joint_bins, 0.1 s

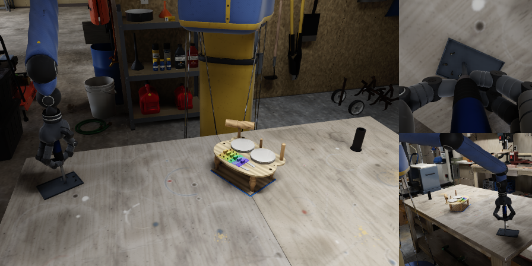R joints 80 41 -115 74 -58 -4 138, 836 -427 102, 3 -6 -100, 97 -23 4, 10, tips 0 -19 157, 15 14 159, -15 13 159. Torso joints 941. Base. Camera 1640 344 793, -83 -24 -50, -28 96 0

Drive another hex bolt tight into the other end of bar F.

130 126 123 124 132 132 108 1 128 128 128 128 128 128 128 128 128 128 128 128 128
